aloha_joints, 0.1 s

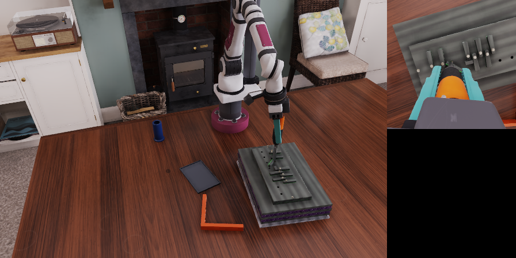R joints 2 18 105 -5 62 -88, 390 28 960, 8 16 -98, 89 -46 0, 30. Camera 1127 -416 1604, -79 17 -59, 25 97 -5
[0.026, 0.308, 1.841, -0.096, 1.082, -1.531, 0.37]

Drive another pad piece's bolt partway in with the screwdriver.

[0.026, 0.300, 1.840, -0.099, 1.091, -1.533, 0.00]
